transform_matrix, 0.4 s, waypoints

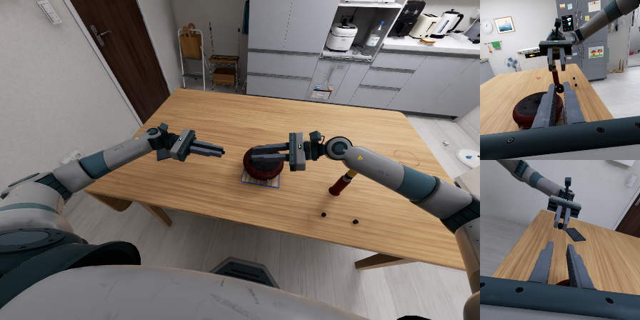R 520 36 987, 0 95 -30, 99 4 12, 26. L 514 176 973, 0 -100 -8, -100 0 0, 15. Base. Camera 130 16 1431, 61 13 -78, 20 -98 0
right matrix: -0.132 0.991 -0.004 0.520 0.301 0.044 0.953 0.036 0.944 0.125 -0.304 0.987; gripper: 0.026
left matrix: 0.001 -1.000 0.002 0.514 -0.076 -0.002 -0.997 0.176 0.997 0.001 -0.076 0.973; gripper: 0.015
base: 0.000 0.000 0.000

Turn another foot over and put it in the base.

right matrix: -0.004 1.000 0.005 0.518 0.015 -0.005 1.000 0.115 1.000 0.004 -0.015 0.980; gripper: 0.027
left matrix: 0.001 -1.000 0.001 0.517 -0.013 -0.001 -1.000 0.177 1.000 0.001 -0.013 0.981; gripper: 0.008
